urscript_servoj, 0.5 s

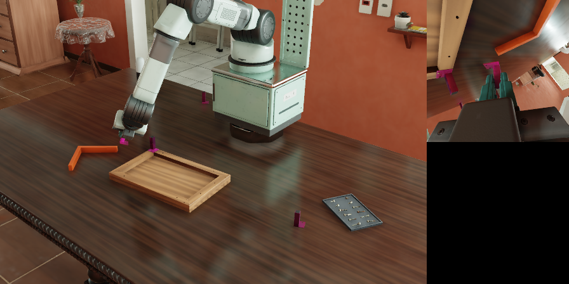R joints -8 62 -12 94 -42 55 -6, 441 -192 98, -30 -69 -66, 70 -63 35, 12. Camera 1365 983 815, -67 -58 -46, -65 76 0
servoj([-0.1336, 1.0815, -0.2091, 1.6446, -0.7321, 0.9615, -0.0967])
rq_move(223)

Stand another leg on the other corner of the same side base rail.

servoj([-0.1749, 1.0576, -0.1576, 1.6572, -0.8628, 0.9150, -0.3085])
rq_move(255)
